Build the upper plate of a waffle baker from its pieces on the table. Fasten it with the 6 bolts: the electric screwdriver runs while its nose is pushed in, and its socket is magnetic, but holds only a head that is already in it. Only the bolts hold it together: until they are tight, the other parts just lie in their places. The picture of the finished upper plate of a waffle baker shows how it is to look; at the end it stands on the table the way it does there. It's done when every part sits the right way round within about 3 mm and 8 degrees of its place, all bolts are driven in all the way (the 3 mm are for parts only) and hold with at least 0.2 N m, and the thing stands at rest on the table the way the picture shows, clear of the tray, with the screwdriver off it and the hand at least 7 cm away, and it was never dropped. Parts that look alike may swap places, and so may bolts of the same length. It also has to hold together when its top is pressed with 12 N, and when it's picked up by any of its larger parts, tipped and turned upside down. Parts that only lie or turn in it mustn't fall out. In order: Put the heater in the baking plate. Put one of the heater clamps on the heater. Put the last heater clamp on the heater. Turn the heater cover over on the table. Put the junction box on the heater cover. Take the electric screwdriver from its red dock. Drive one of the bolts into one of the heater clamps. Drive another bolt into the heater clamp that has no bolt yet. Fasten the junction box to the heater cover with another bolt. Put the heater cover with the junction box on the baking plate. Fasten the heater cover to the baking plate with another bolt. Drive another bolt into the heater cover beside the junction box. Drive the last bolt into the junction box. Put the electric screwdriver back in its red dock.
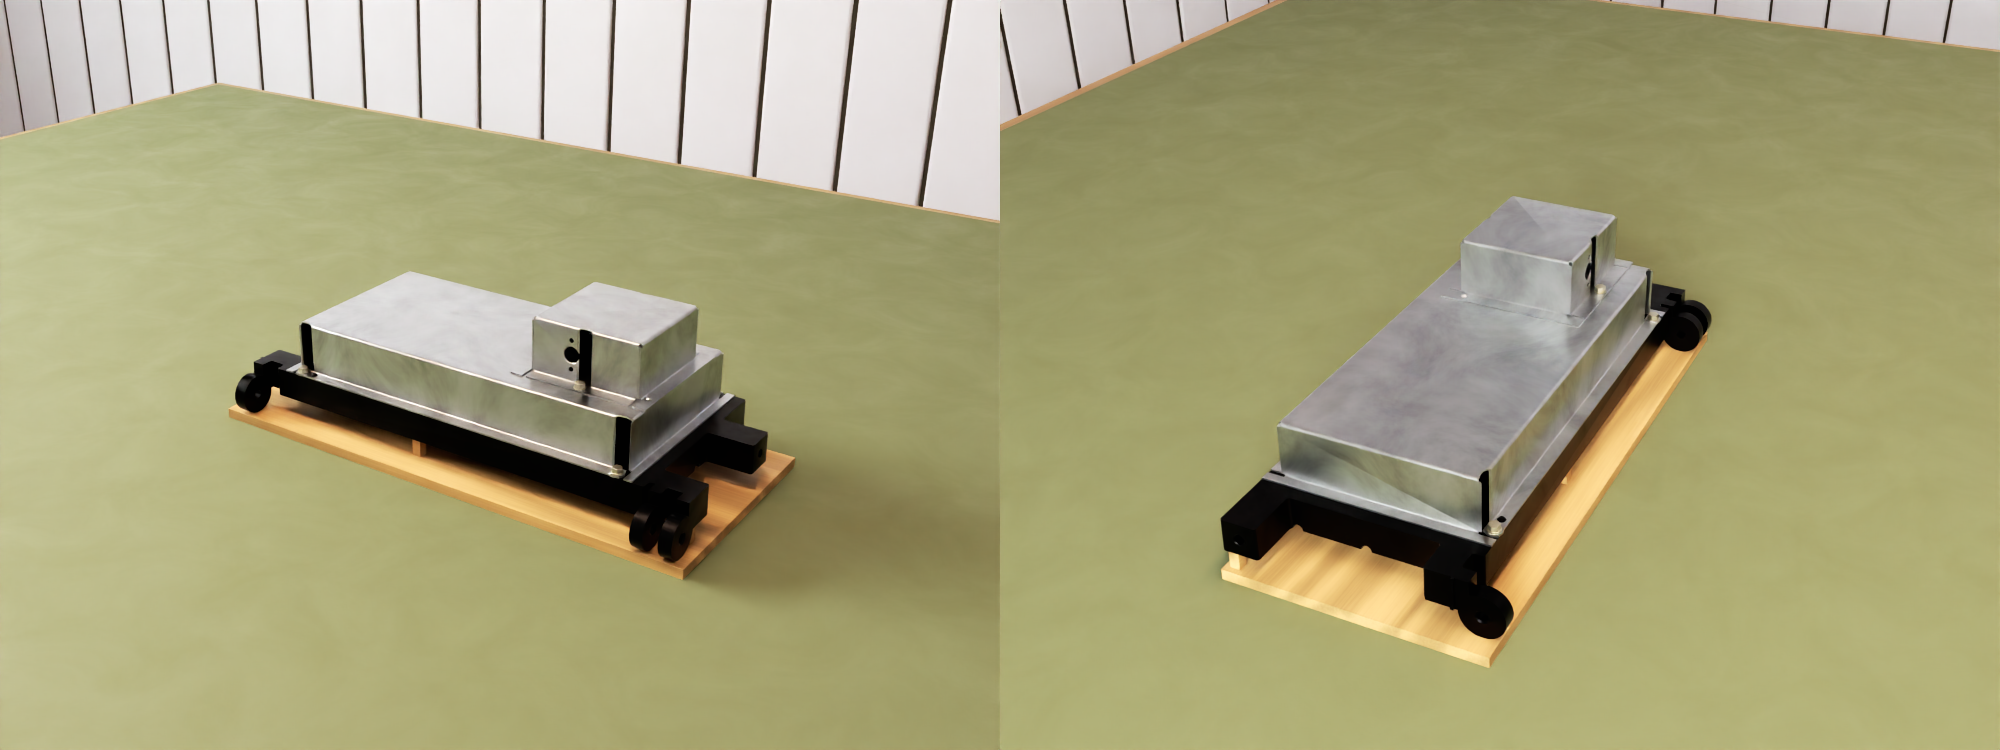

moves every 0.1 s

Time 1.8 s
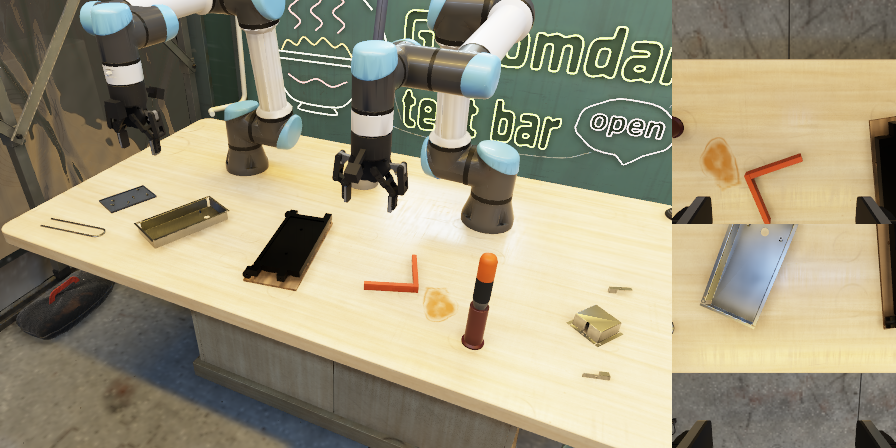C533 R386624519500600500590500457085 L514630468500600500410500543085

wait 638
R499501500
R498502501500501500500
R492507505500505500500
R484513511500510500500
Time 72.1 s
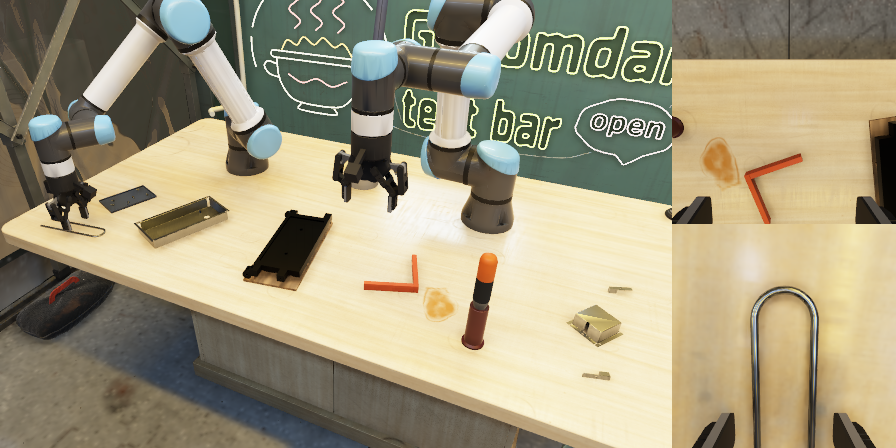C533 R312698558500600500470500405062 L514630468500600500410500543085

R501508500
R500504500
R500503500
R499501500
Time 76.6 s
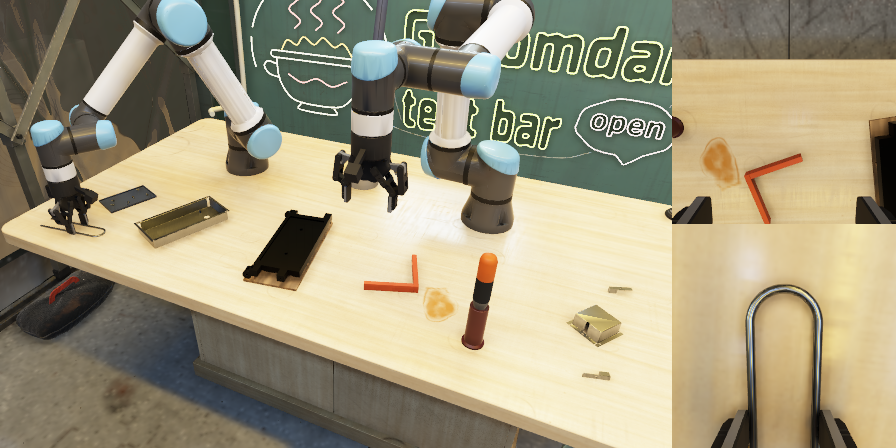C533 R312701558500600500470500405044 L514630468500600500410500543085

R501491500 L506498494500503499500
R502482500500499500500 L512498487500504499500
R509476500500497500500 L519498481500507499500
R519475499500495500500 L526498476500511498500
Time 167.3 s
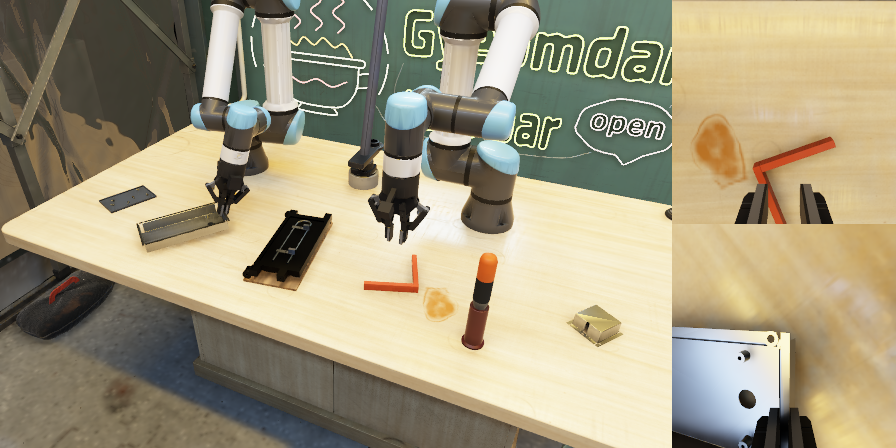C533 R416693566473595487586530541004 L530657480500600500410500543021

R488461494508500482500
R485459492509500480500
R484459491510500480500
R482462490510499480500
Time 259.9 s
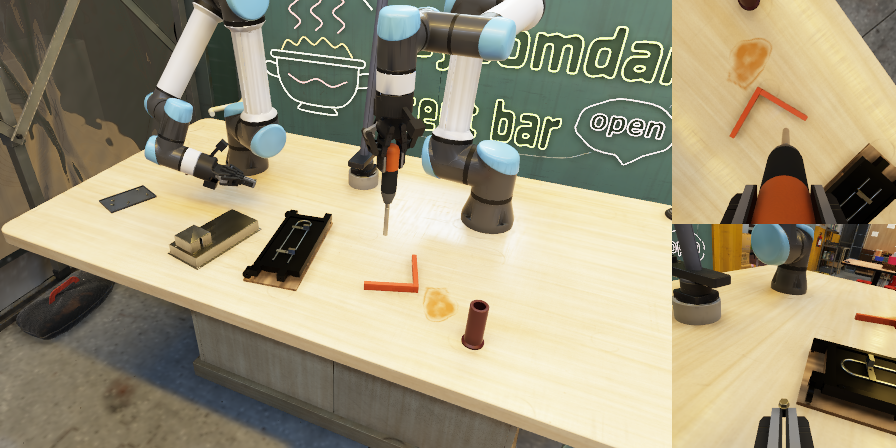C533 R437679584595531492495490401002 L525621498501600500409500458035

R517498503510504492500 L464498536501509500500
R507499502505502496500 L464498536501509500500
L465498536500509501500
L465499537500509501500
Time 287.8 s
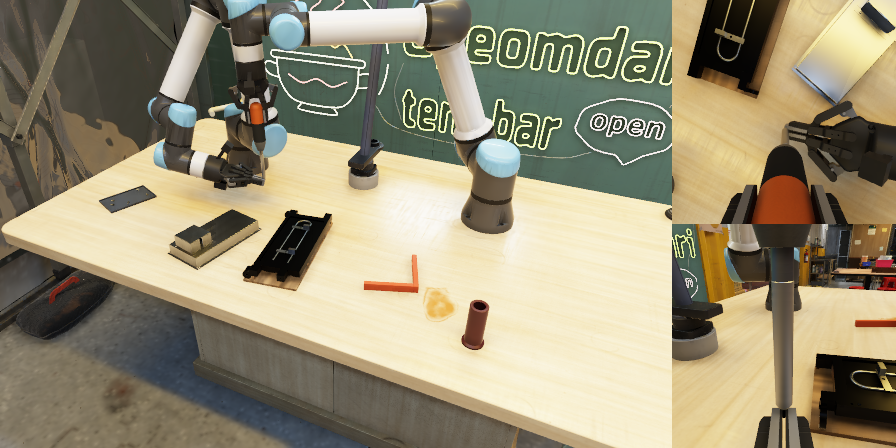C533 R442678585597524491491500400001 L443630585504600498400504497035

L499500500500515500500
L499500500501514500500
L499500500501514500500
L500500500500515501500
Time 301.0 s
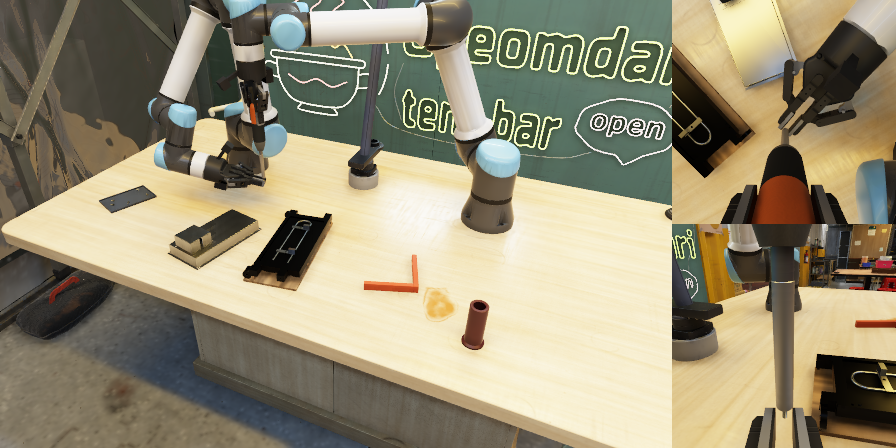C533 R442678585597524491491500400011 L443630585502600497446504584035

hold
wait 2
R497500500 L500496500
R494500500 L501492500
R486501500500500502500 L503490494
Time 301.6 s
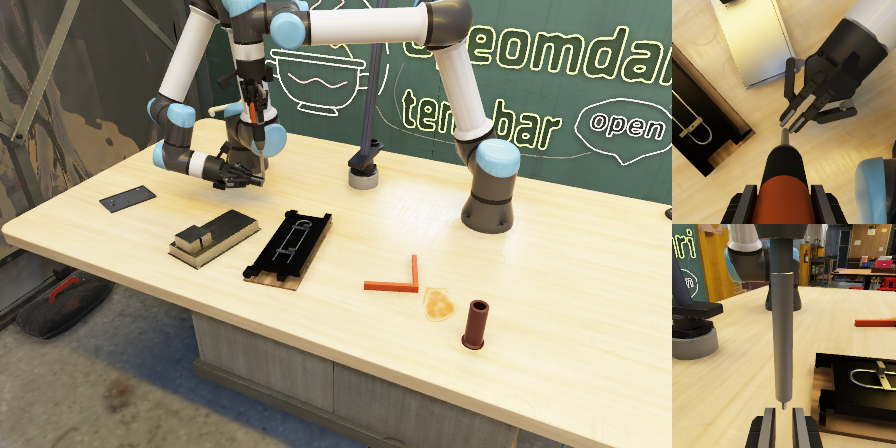C533 R440678585597524491491500400011 L443629585502600497446504584035

R476501501501500504500 L506490485
R466503504503501508500 L509496473500499501500
R459505506505501511505 L512502462
R453506506506501514500 L513506456500499500500
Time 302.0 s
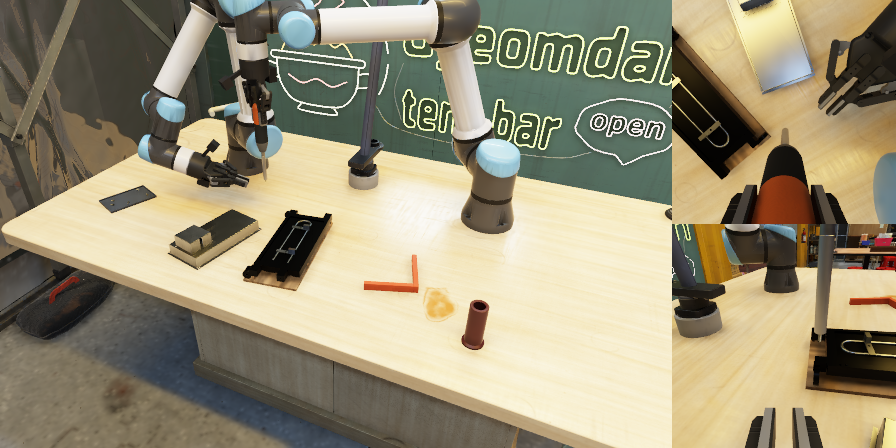C533 R429679586594533491490502401011 L446627576501600497446503584035

R451506506506502516500 L514506454500499500500
R451505506506502517500 L515506454
R450506506507502517500 L516505454500499500500
R450506506507502517500 L516507453500499500500
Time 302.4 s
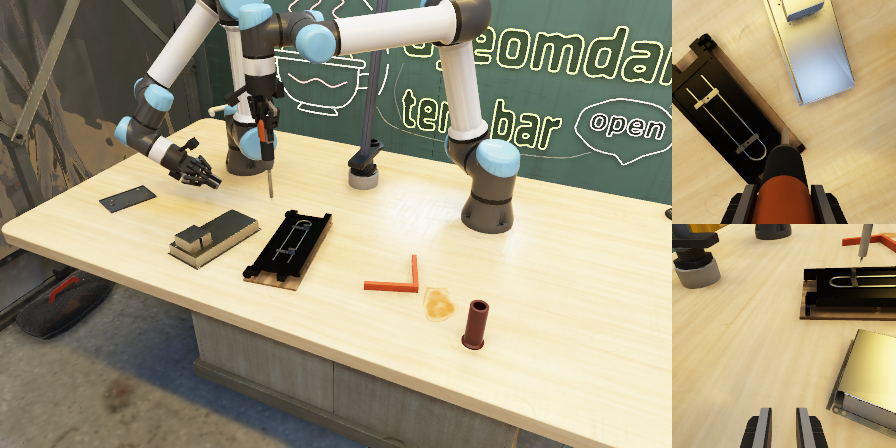C533 R404682589582557492484509402016 L453631553501600498444502583035

R452505505506503517500 L514509454
R451504505505503517500 L513511454500499500500
R449504505505503517500 L513512454
R448505504506504518500 L513512455499499501500
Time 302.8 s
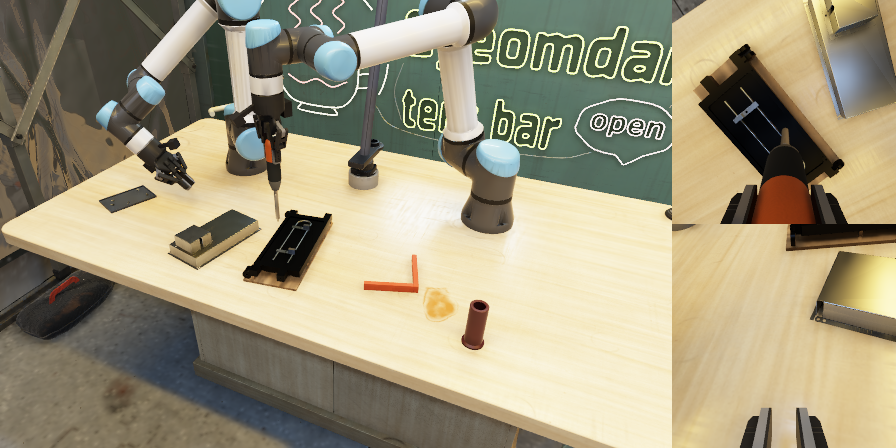C533 R383684591565575494476512404016 L459636533501600499443501582035

R448505504505504518500 L513512458
R448505504505504518500 L511511467
R448506504504504517500 L507509479500500500500
R447506506504505518500 L503505489
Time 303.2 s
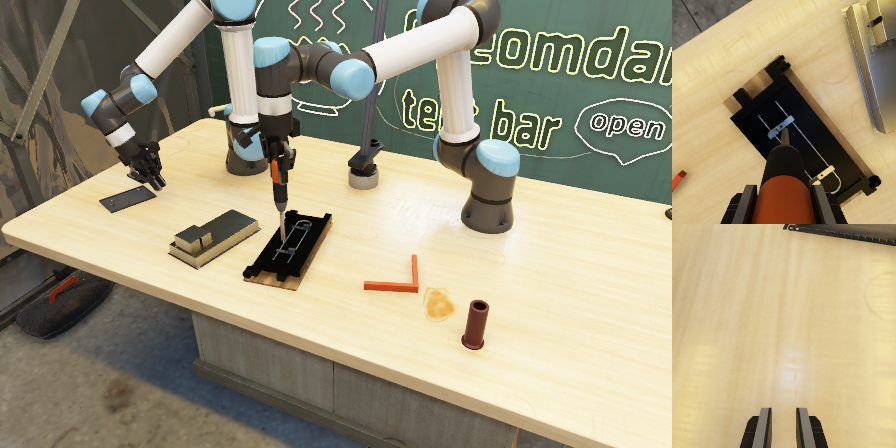C533 R360686593544590496467512406016 L464641519500600499443501582035

R448507508504505518500 L501502496
R446506507503505518500
R447505506503505518500
R448506506503505518500
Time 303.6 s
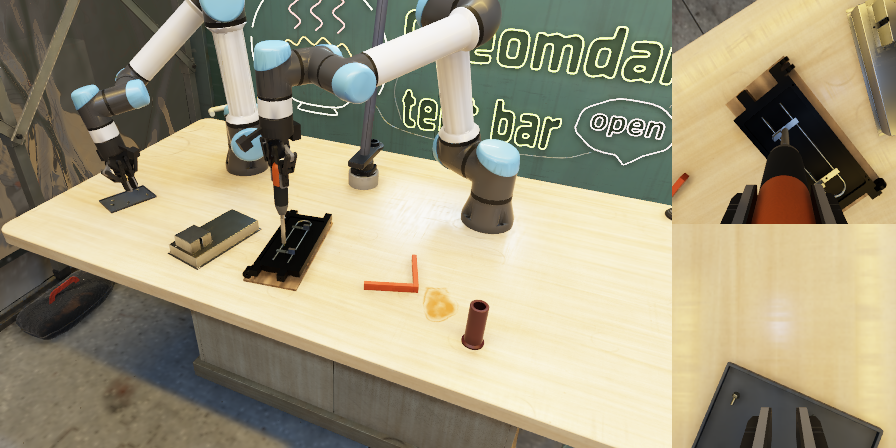C533 R337689597520598498457507410016 L464642517500600498443501582035

R454508505502505516500
R463510504501504513500
R475509503501502510500
R486507502501501506500
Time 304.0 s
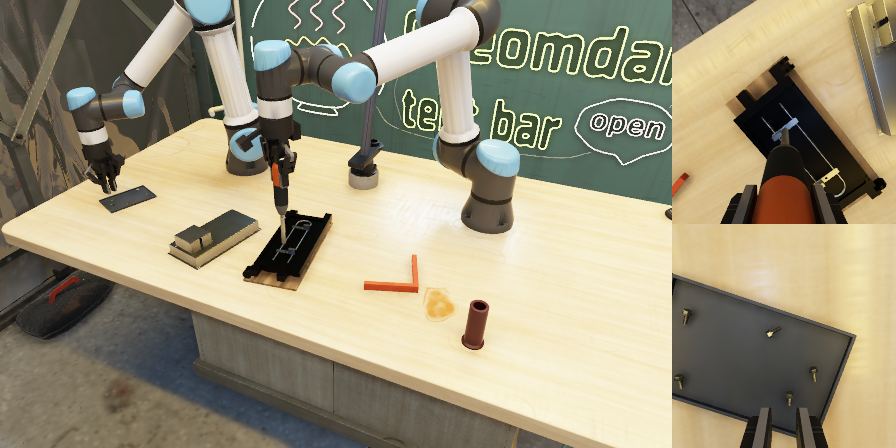C533 R321692599502600500452501413016 L464642518500600498443501582035

R494504500
R499502499500500502500
hold
R500500500
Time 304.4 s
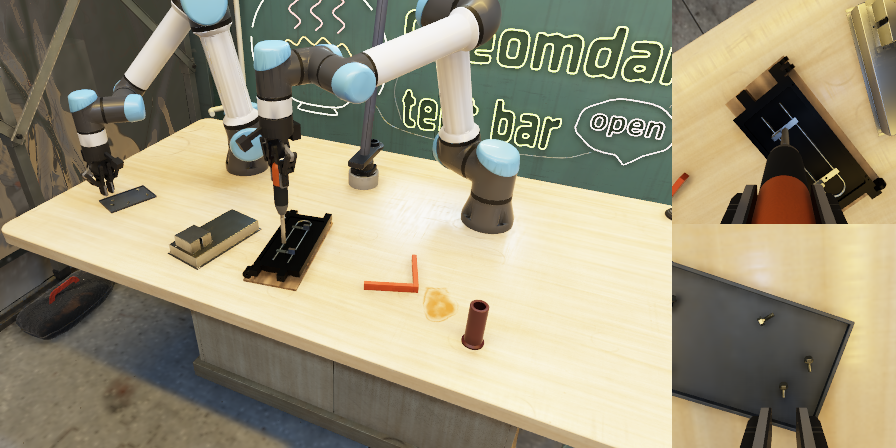C533 R319694599500600500451500413016 L464642518500600498443501582035

hold
hold
hold
hold
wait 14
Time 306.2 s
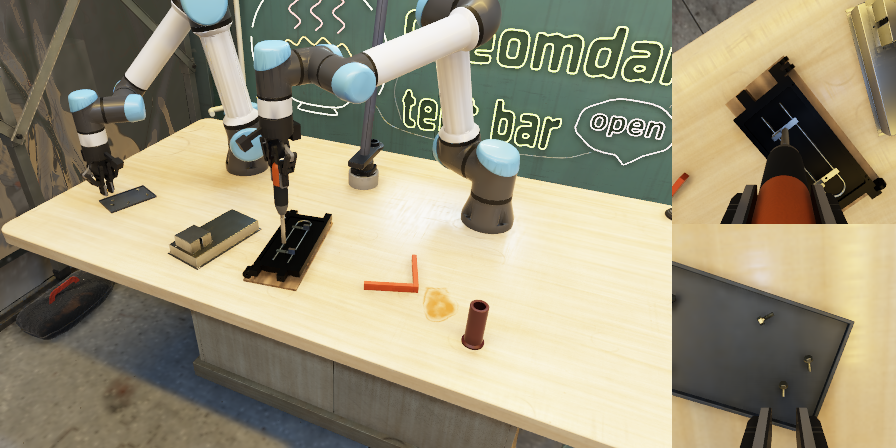C533 R319694599499600500451500413016 L464642518500600498443501582035

hold
hold
hold
hold
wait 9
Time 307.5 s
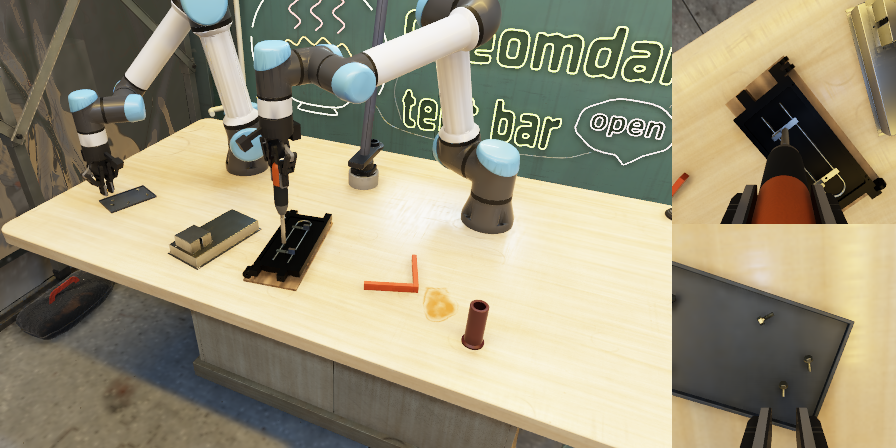C533 R319694599499600500451500413016 L464642518500600498443501582035

hold
hold
hold
hold
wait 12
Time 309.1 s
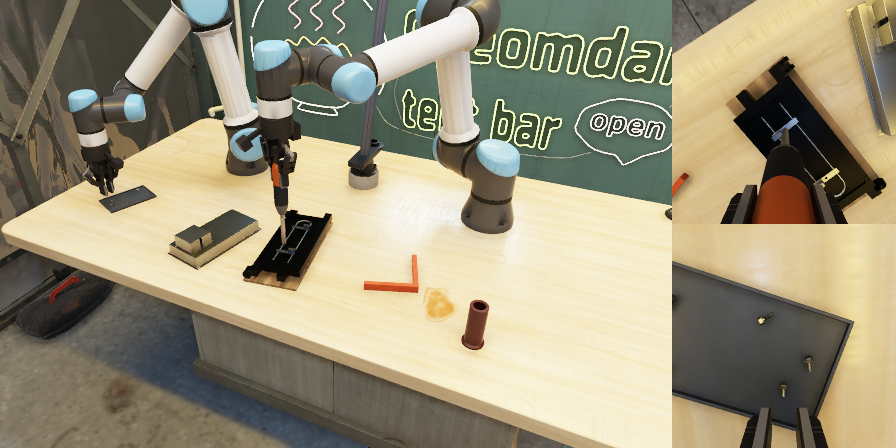C533 R319694599499600500451500413016 L464642518500600498443501582035

hold
hold
hold
hold
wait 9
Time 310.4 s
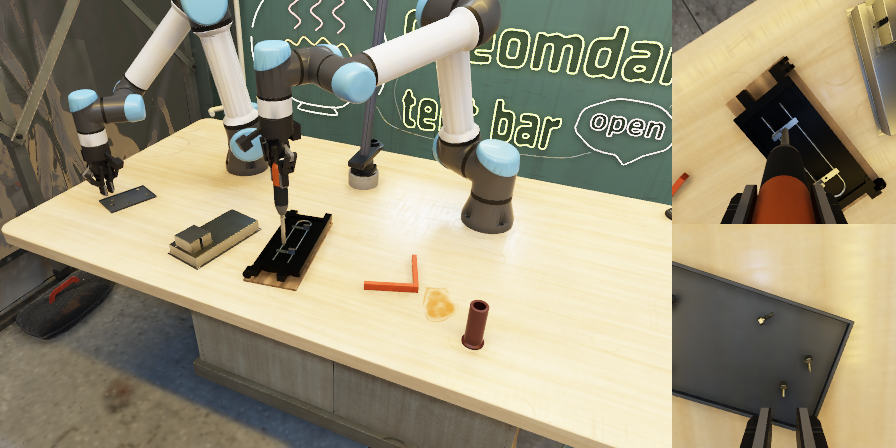C533 R319694599499600500451500413016 L464642518500600498443501582035

hold
hold
hold
hold
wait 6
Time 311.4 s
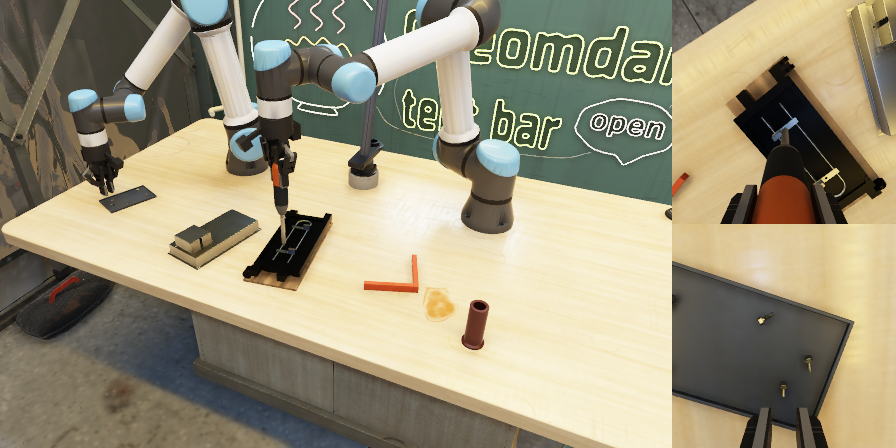C533 R319694599499600500451500413016 L464642518500600498443501582035

hold
hold
hold
hold
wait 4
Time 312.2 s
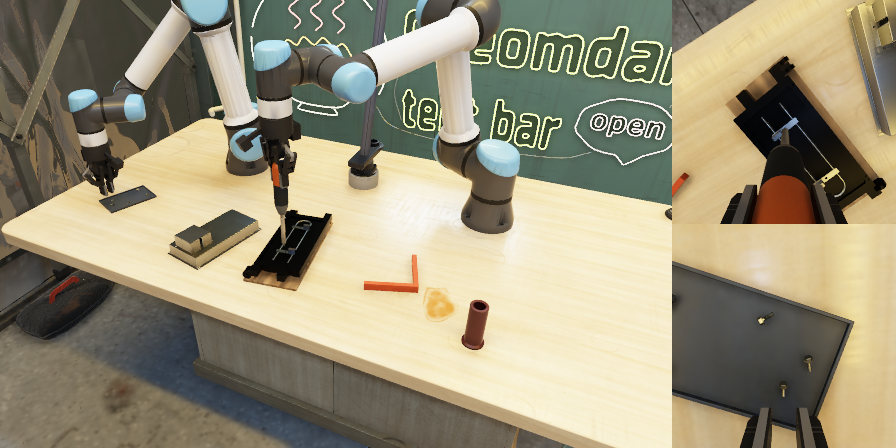C533 R319694599499600500451500413016 L464642518500600498443501582035

hold
hold
hold
hold
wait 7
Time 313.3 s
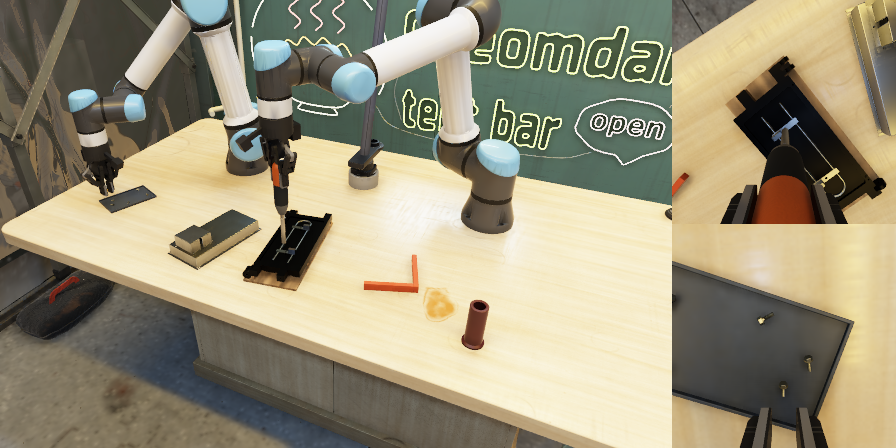C533 R319694599499600500451500413016 L464642518500600498443501582035

hold
hold
hold
hold
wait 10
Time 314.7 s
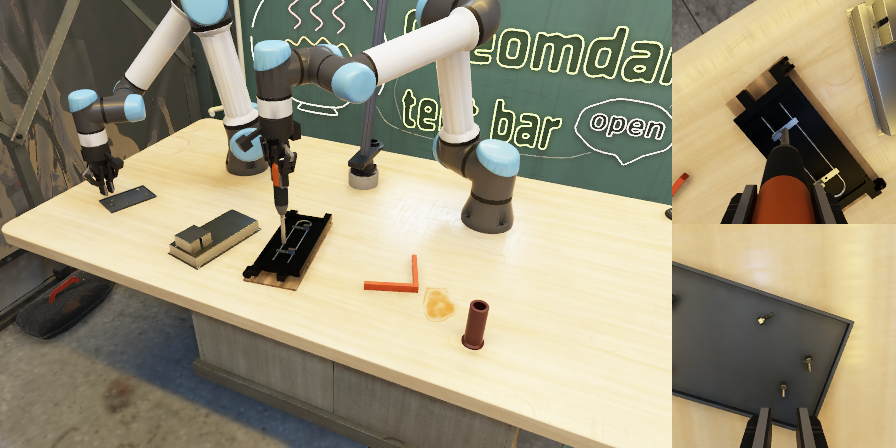C533 R319694599499600500451500413016 L464642518500600498443501582035

hold
hold
hold
hold
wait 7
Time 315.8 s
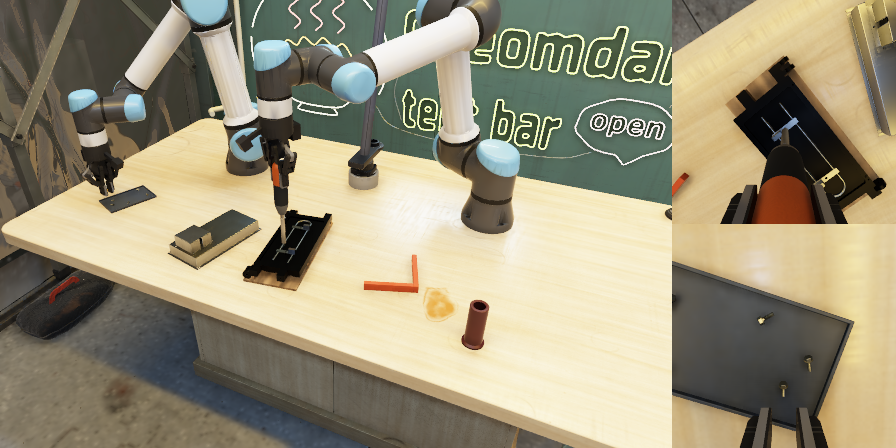C533 R319694599499600500451500413016 L464642518500600498443501582035

hold
hold
hold
hold
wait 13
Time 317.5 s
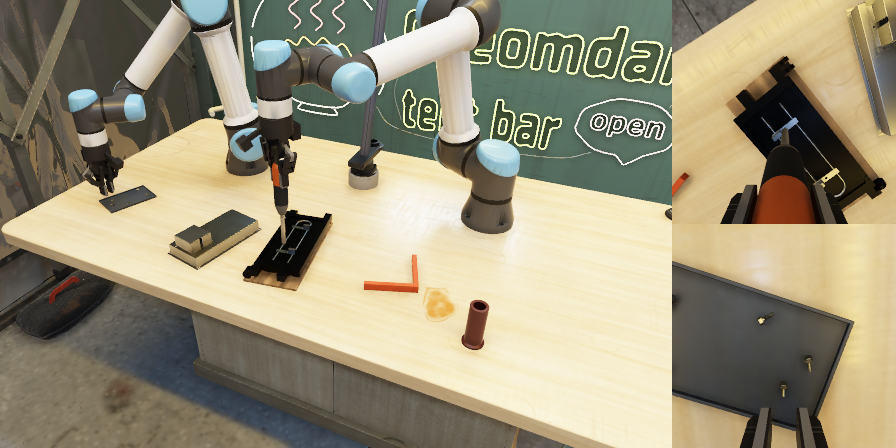C533 R319694599499600500451500413016 L464642518500600498443501582035

hold
hold
hold
hold
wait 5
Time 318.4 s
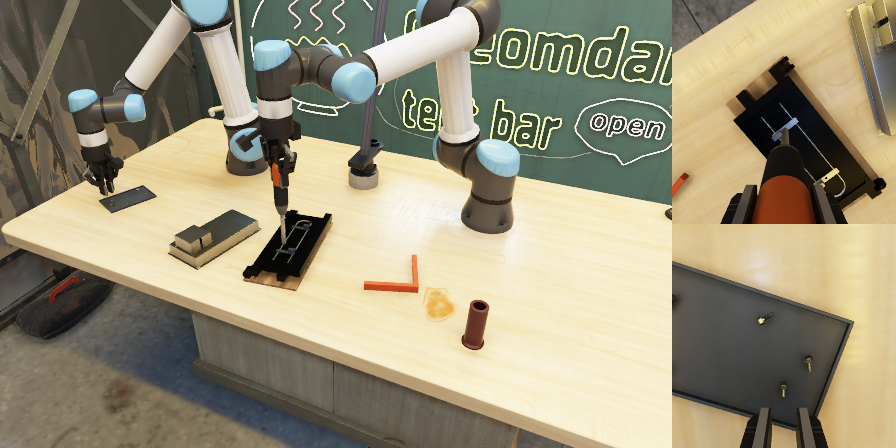C533 R319694599499600500451500413016 L464642518500600498443501582035

hold
hold
hold
hold
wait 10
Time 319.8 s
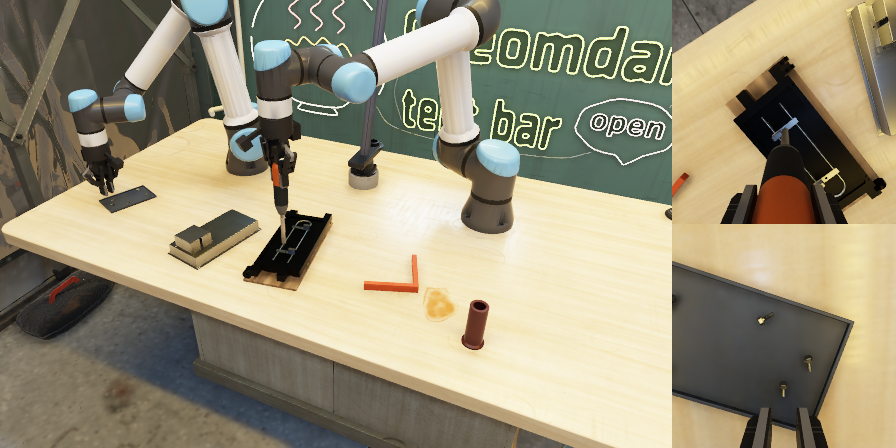C533 R319694599499600500451500413016 L464642518500600498443501582035

hold
hold
hold
hold
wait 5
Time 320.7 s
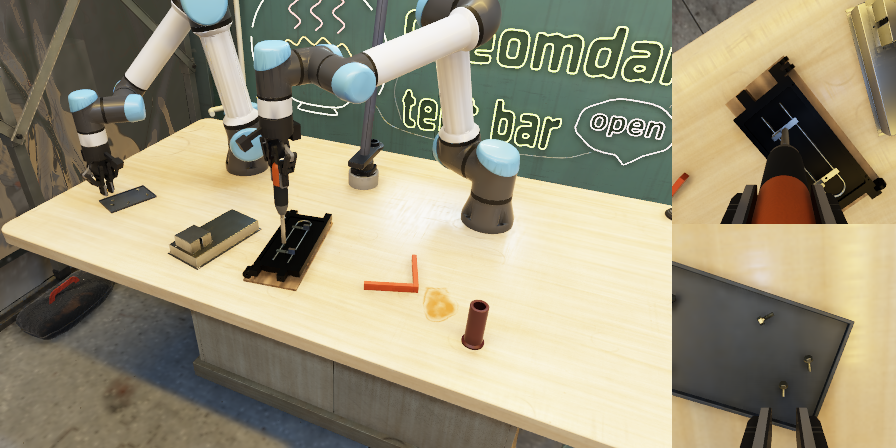C533 R319694599499600500451500413016 L464642518500600498443501582035

hold
hold
hold
hold
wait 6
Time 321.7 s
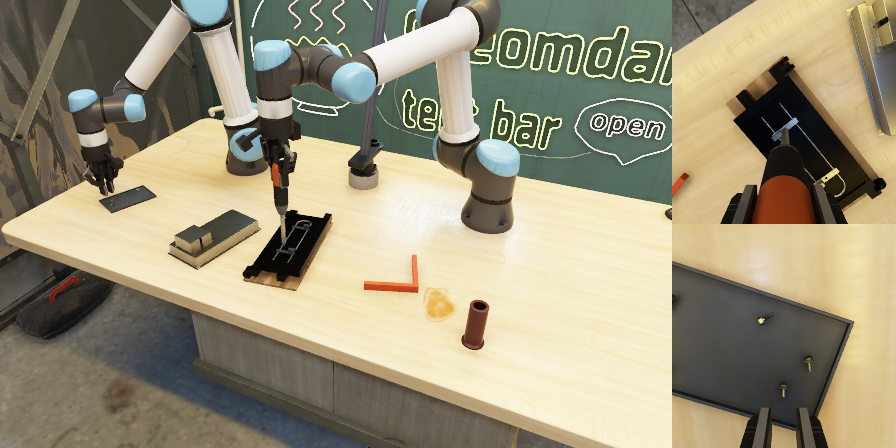C533 R319694599499600500451500413016 L464642518500600498443501582035

hold
hold
hold
hold
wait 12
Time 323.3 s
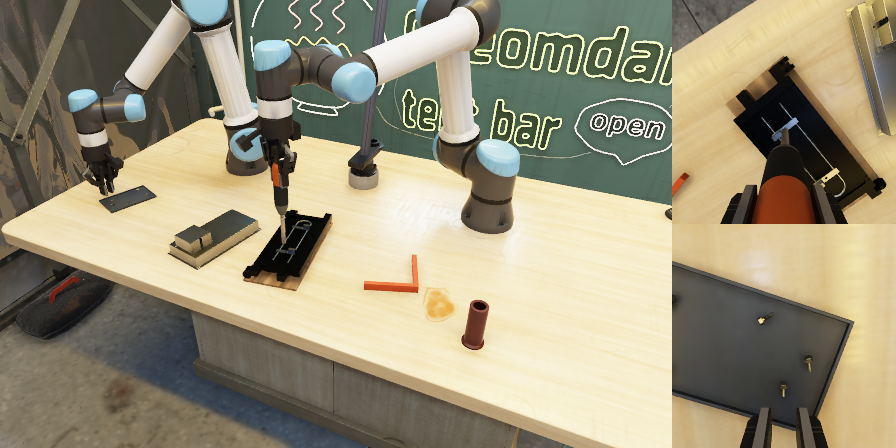C533 R319694599499600500451500413016 L464642518500600498443501582035

hold
hold
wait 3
R500501500500500500495 L501500500
R500503500 L502502501
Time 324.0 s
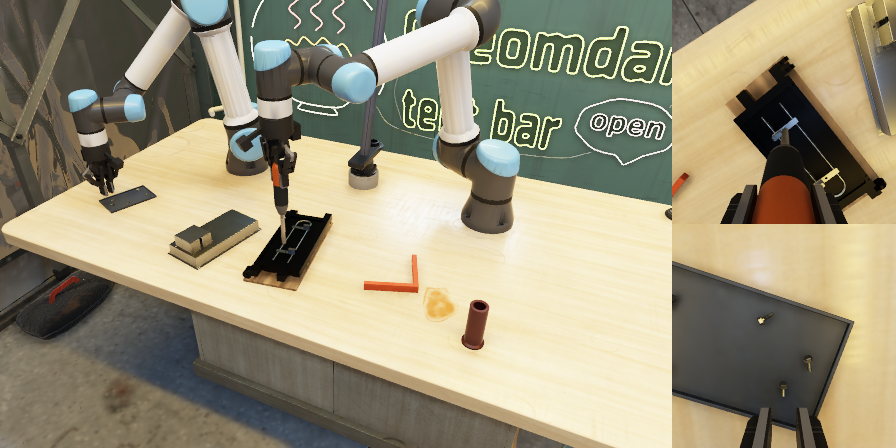C533 R319694599499600500451500413014 L464642518500600498443501582035

R501507500 L502506501
R500512500 L502511501
R499513500 L502512501
R500510500 L501508501
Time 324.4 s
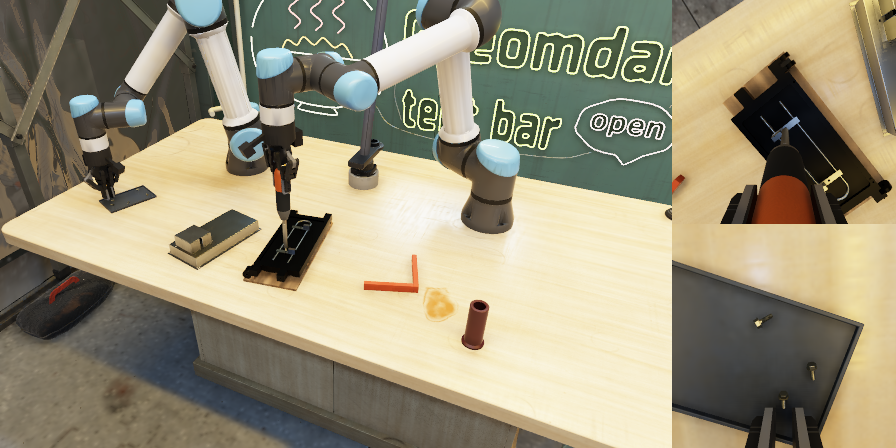C533 R319698599500600500451500413011 L465646518500600498443501582035

R500505500 L500503501
R500504500
hold
R500502500
R500502500500500500495
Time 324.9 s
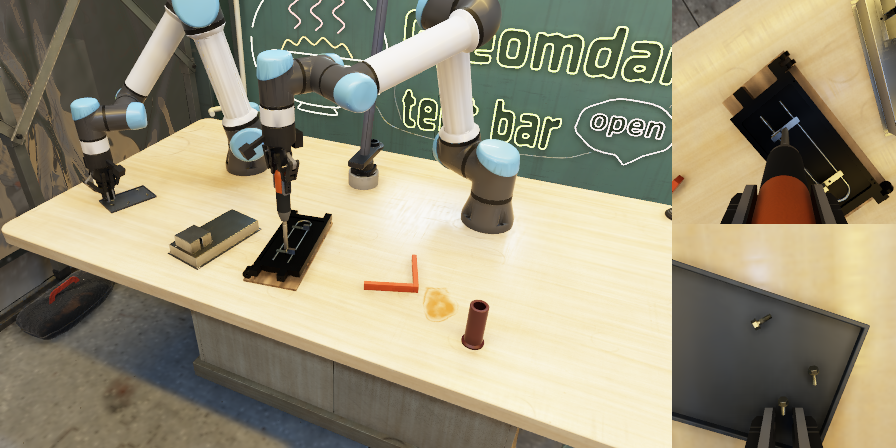C533 R319700599500600500451500413011 L465647518500600498443501582035

R500502500500500500495
R500502500500500500494
hold
hold
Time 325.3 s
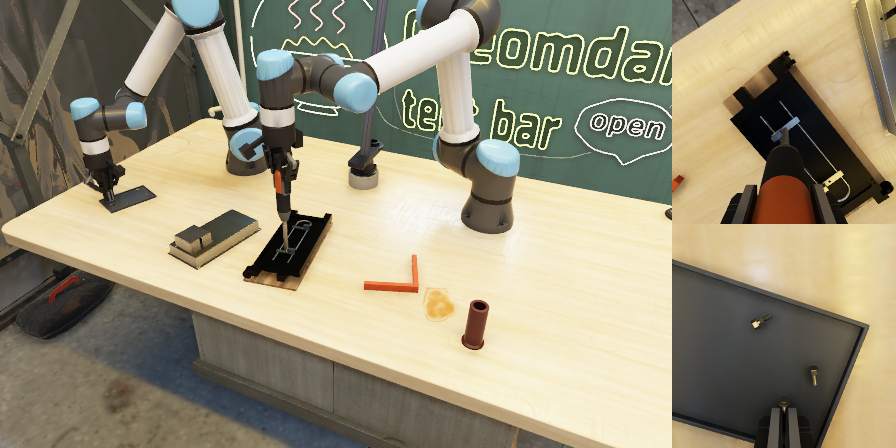C533 R319700599500600500451500413002 L465647518500600498443501582035

hold
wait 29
L500501500
L500499500
hold
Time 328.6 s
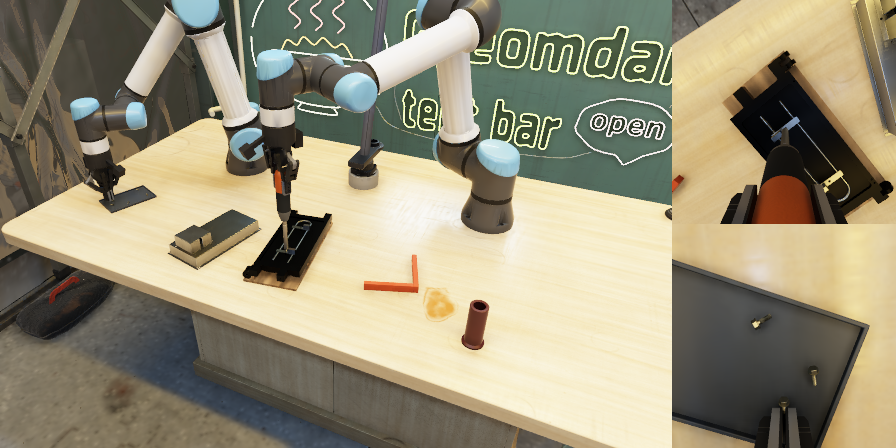C533 R319700599500600500451500413001 L465647518500600498443501582035

L499499500
L498499500
L498501500
hold
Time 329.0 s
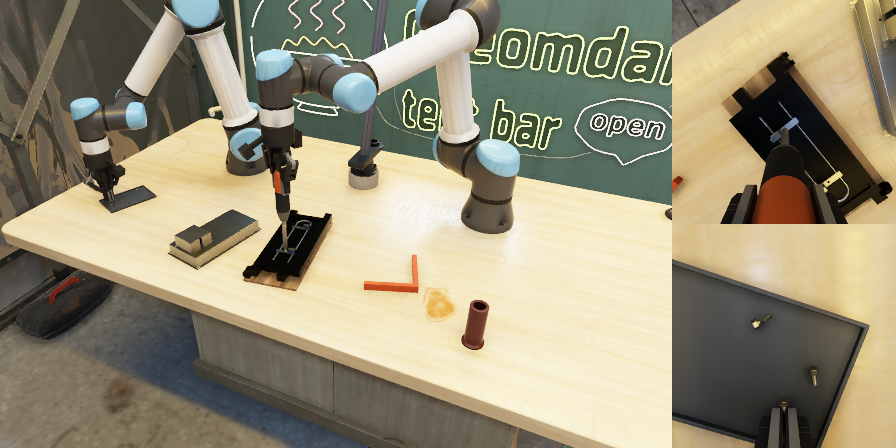C533 R319700599500600500451500413001 L465647518500600498443501582035

hold
hold
hold
L500499500
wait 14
L500500499
hold
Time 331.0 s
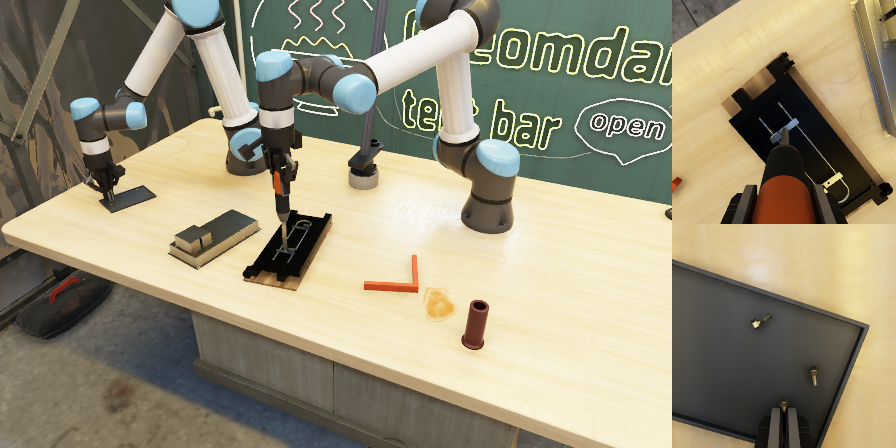C533 R319700599500600500451500413001 L465647518500600498443501582035

L501500500
L501500501
L500500500
hold
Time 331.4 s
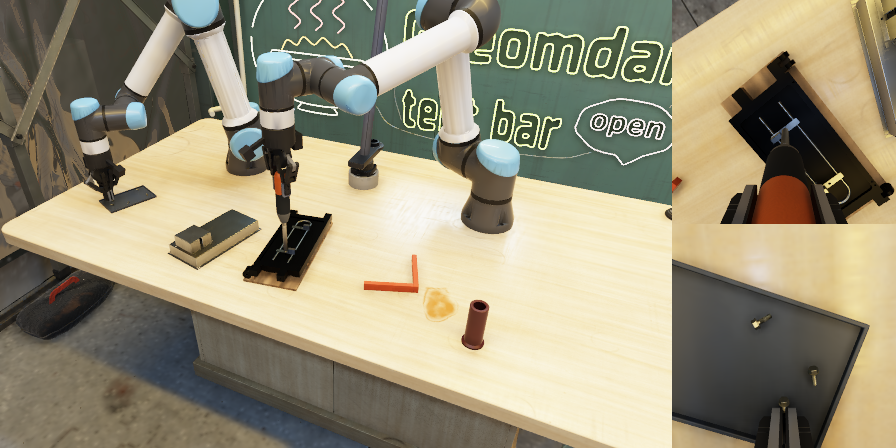C533 R319700599500600500451500413001 L465648518500600498443501582035

L500500500
hold
L500501500
L500500500
hold
L501500499
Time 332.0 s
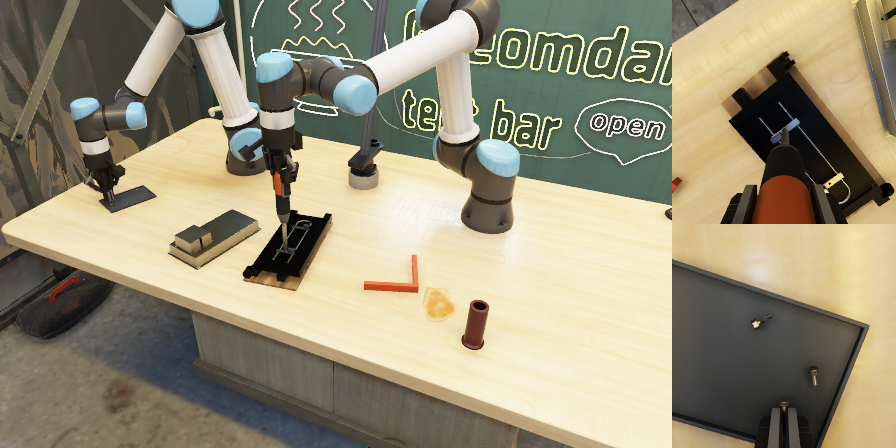C533 R319700599500600500451500413001 L465648518500600498443501582035

hold
L500500500
L499499502
L499500501
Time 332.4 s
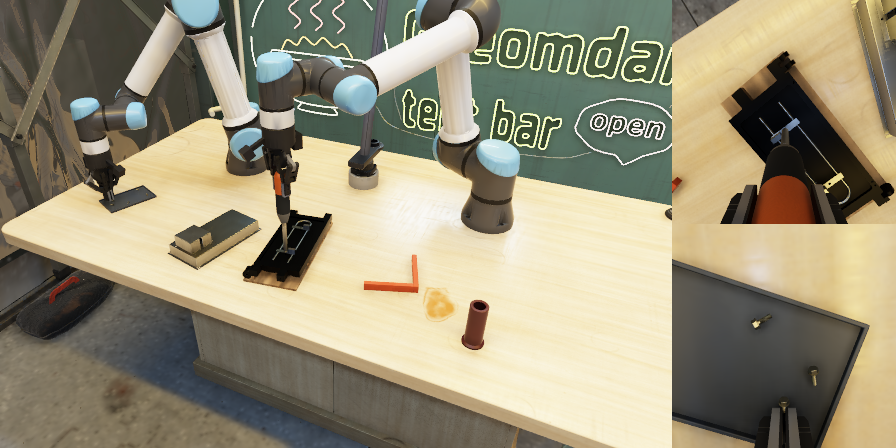C533 R319700599500600500451500413001 L465648518500600498443501582035

L499500499
hold
L500499500
hold
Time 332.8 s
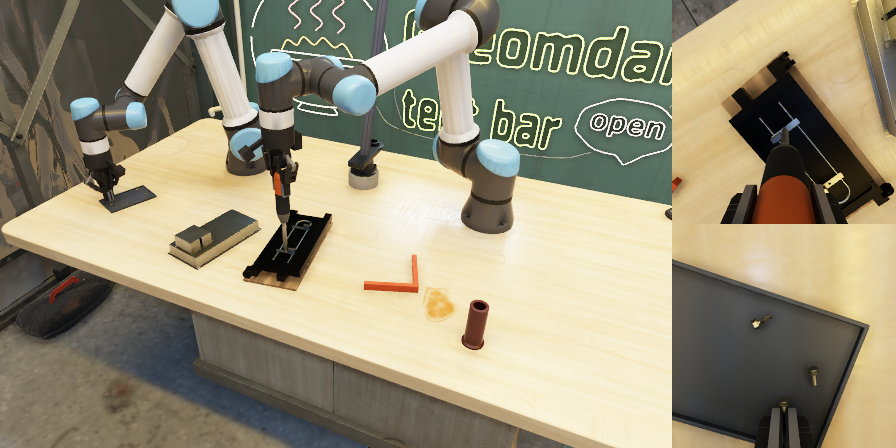C533 R319700599500600500451500413001 L465648518500600499443501582035

hold
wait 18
L501500500
hold
hold
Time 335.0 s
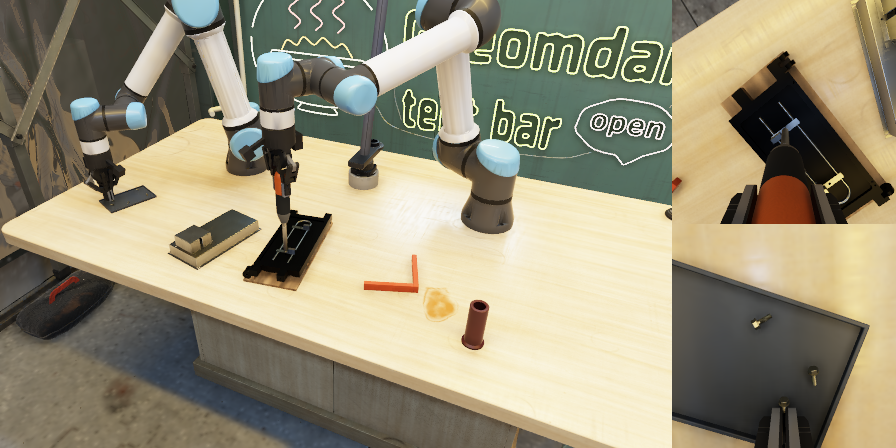C533 R319700599500600500451500413001 L465648518500600498443501582035

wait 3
L501500500
hold
L499500501
L498500500
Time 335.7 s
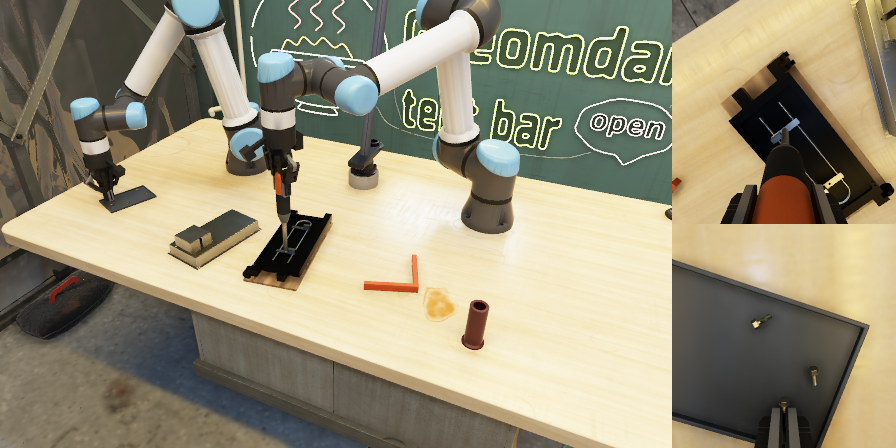C533 R319700599500600500451500413001 L465648518499600498443501582035

L499500499
hold
L501499500
hold
